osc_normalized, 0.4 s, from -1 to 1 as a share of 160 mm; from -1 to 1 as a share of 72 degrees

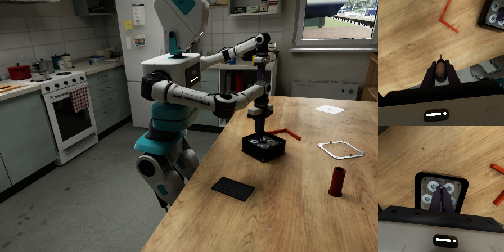R 466 52 73, 0 0 -100, 60 80 0, 7. L 422 392 260, 1 0 -100, -26 -97 0, 29. Base. Camera 588 -1168 650, -35 85 -39, 93 36 -5

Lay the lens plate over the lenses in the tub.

[0.005, -0.007, -0.006, 0.000, 0.000, 0.000, 0.99, 0.000, 0.000, 0.000, 0.000, 0.000, 0.000, 1.00, 0.000, 0.000, 0.000]
